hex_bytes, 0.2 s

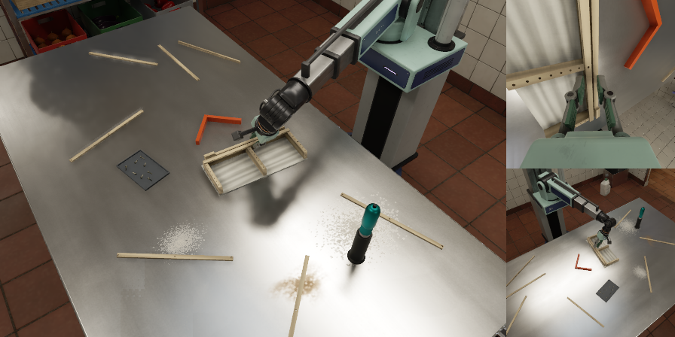R 7 926 939, -24 87 43, -41 -49 77, 22. Base. Camera 987, 0 75 66, 100 0 0

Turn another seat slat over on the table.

7FB8027F6800800800C60800800800
